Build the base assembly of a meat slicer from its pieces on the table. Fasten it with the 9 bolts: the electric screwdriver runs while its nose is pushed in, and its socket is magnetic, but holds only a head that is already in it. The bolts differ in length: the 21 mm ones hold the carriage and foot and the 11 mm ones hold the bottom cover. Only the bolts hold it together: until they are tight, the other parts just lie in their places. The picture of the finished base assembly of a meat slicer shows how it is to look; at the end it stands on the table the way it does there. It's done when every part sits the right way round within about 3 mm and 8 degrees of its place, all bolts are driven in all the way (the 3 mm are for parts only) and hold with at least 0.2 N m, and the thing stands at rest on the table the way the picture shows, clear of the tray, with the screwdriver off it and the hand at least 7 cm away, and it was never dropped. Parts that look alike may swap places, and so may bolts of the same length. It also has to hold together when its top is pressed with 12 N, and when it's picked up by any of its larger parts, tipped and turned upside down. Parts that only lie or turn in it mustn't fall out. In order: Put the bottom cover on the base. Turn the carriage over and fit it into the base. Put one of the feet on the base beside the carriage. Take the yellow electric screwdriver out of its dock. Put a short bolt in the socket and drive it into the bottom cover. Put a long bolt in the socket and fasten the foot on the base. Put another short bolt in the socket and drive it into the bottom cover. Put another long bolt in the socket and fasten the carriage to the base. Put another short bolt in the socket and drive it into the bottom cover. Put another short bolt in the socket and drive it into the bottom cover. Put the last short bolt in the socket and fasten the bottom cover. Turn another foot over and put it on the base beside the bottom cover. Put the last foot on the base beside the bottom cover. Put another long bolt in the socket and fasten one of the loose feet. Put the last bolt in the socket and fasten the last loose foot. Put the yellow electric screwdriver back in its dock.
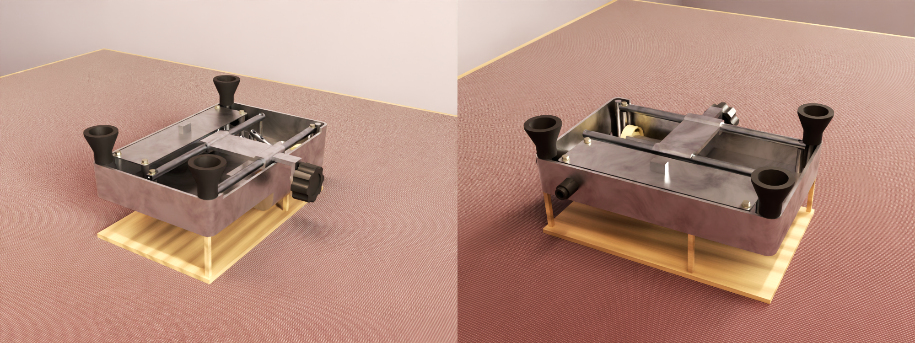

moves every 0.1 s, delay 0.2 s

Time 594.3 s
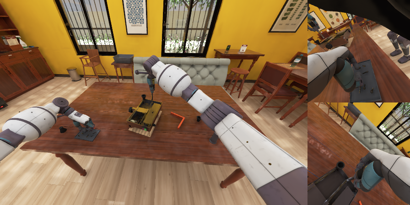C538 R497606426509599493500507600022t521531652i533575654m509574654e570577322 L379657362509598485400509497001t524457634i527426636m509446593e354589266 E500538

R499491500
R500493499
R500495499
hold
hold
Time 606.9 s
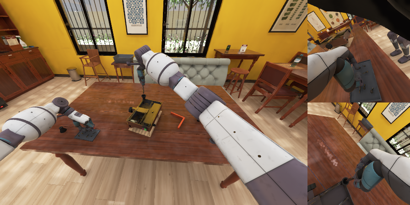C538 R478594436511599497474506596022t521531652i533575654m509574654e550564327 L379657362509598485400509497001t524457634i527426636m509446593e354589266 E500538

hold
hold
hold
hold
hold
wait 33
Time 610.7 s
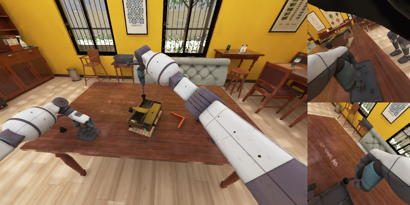C538 R478594436511599497474506596022t521531652i533575654m509574654e550564327 L379657362509598485400509497001t524457634i527426636m509446593e354589266 E500538

hold
R500499500
R499503502498500499500
R498507504496500498500
R497509506495500498500
R498510505495500499500e482487501
R498509504495500499500
R499507504496500499500t501519495e485486501
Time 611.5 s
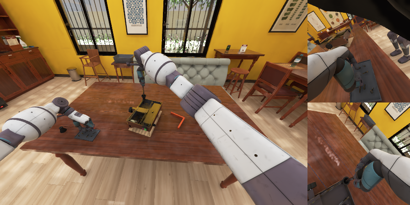C538 R477597438513599491475512596022t521531652i533575654m509574654e545562327 L379657362509598485400509497001t524457634i527426636m509446593e354589266 E500538

R498508504496500499500
R500507504497500499500e488489500
R499503502
R501503501e501496500
R500500501
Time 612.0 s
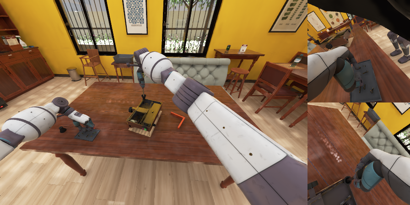C538 R477602439514598484475520595022t521531652i533575654m509574654e536554327 L379657362509598485400509497001t524457634i527426636m509446593e354589266 E500538

R500499502t502519495e500494500
hold
R499499502e499494500
R500499501501500500500
R501498499502500501500e510498501
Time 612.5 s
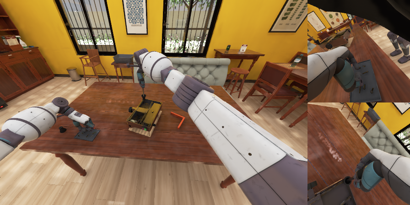C538 R476603440514598484475520595022t521531652i533575654m509574654e536552327 L379656362509598485400509497001t524457634i527426636m509446593e354589266 E500538

R502498497502500501500
R501497497502500501500e515498502
R501501497502500501500
R501499498e514499502
R500498498502500501500
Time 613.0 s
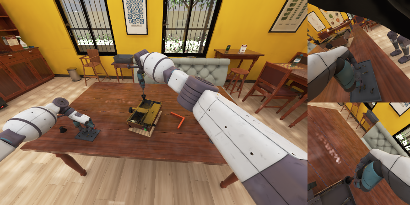C538 R477603440513598487475516595022t521531652i533575654m509574654e542552328 L379657362509598485400509497001t524457634i527426636m509446593e354589266 E500538

R501497497
R501498496502500500500
R501498497
R500498497502500501500
R500499497
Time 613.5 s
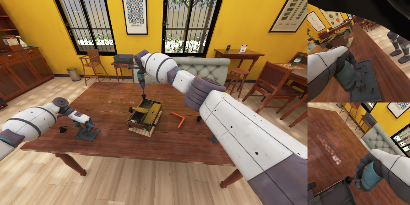C538 R477603438513599490475513596022t521531652i533575654m509574654e547553328 L379657362509598485400509497001t524457634i527426636m509446593e354589266 E500538

R501499497502500501500
R502498497
R501498497502500500500
R500498497
R500499497502500501500
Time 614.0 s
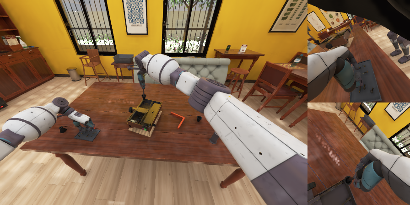C538 R478603437512599493475510596022t521531652i533575654m509574654e552555328 L379657362509598485400509497001t524457634i527426636m509446593e354589266 E500538

R501499497
R501499497501500501500
R501498497501499500500
R500499498
R500500499501500500500
